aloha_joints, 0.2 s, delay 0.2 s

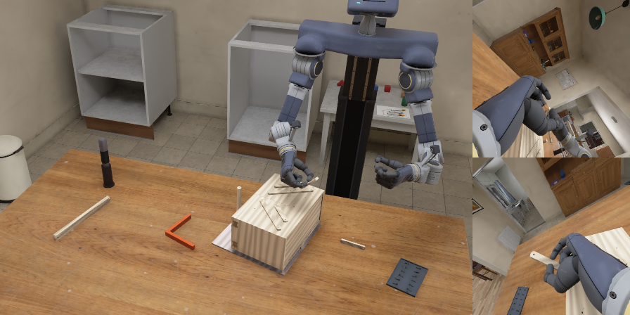R joints 23 31 -29 90 38 -50 56, 643 -92 270, 35 84 -41, 91 -40 -5, 4, tips 18 33 107, 18 58 108, 7 45 63, -10 43 56, -22 42 51. L joints 42 32 -45 81 117 -46 17, 583 98 358, 1 -96 28, -100 -1 0, 12, tips 17 -28 107, 18 -66 108, 6 -44 74, -10 -40 66, -21 -39 59. Torso joints 602. Base. Camera 2016 47 1230, -81 -23 -53, -28 96 2
[0.739, 0.554, -0.793, 1.416, 2.046, -0.802, 0.290, 0.13, 0.017, -0.028, 0.107, 0.018, -0.066, 0.108, 0.006, -0.044, 0.074, -0.010, -0.040, 0.066, -0.021, -0.039, 0.059, 0.410, 0.544, -0.512, 1.562, 0.666, -0.873, 0.980, 0.04, 0.018, 0.033, 0.107, 0.018, 0.058, 0.108, 0.007, 0.045, 0.063, -0.010, 0.043, 0.056, -0.022, 0.042, 0.051, 0.602, 0.000, 0.000, 0.000]

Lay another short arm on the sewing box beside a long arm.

[0.740, 0.554, -0.793, 1.416, 2.046, -0.803, 0.290, 0.13, 0.018, -0.027, 0.106, 0.018, -0.066, 0.108, 0.006, -0.044, 0.074, -0.010, -0.040, 0.066, -0.021, -0.039, 0.059, 0.375, 0.674, -0.522, 1.498, 0.335, -1.099, 1.148, 0.00, 0.019, 0.043, 0.101, 0.020, 0.048, 0.103, 0.007, 0.044, 0.063, -0.010, 0.043, 0.056, -0.021, 0.042, 0.051, 0.603, 0.000, 0.000, 0.000]
